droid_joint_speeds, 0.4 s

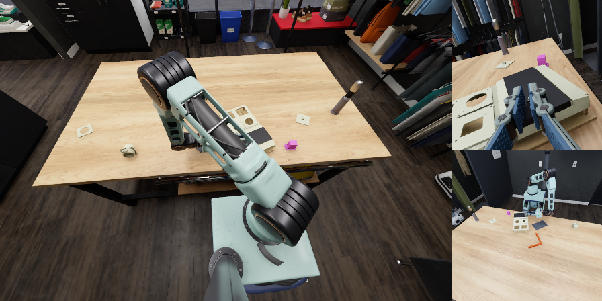R joints -42 61 1 106 -53 87 -10, 387 23 839, 10 -98 -19, -99 -10 0, 10. Torso joints 309. Base. Camera -14 129 1428, 50 -5 -87, -9 -100 0

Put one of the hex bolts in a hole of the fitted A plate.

[0.00, 0.04, 0.00, -0.03, 0.00, -0.01, 0.01, 0.92, 0.000, 0.000, 0.000, 0.000]
